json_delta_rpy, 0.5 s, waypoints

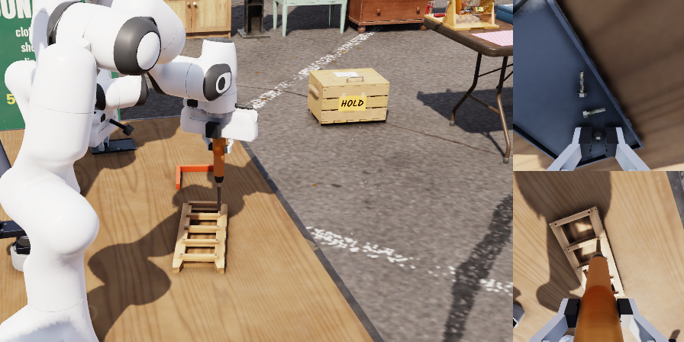R 485 62 233, 0 1 -100, 83 -56 0, 34. L 224 643 17, 0 0 -100, -47 -88 0, 12. Camera 111 -1511 940, 26 86 -43, 96 -28 2

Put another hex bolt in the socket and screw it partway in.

{"right": {"position": {"x": 0.0, "y": 0.0, "z": 0.9}, "grip": 0.00}, "left": {"position": {"x": -0.6, "y": 0.0, "z": 11.3}, "grip": 0.19}}
